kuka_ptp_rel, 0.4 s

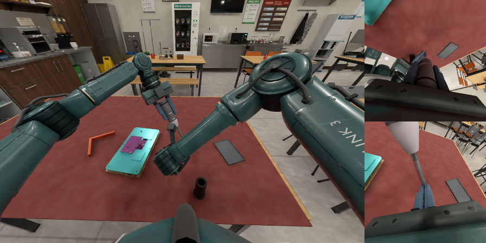R joints 107 -7 -128 107 -127 86 107, 477 -3 121, 80 -23 -55, 6 -89 46, 1. L joints 85 22 -68 64 108 -98 79, 526 62 240, -26 -46 -85, 58 -78 24, 36. Torso joints 343. Base. Camera 116 2 523, 79 2 -61, 2 -100 0

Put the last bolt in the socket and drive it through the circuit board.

R: GRIP(0.0)
L: PTP_REL {A1 0.20, A2 0.06, A3 -0.27, A4 -0.18, A5 0.40, A6 0.13, A7 9.00}
L: GRIP(0.2)
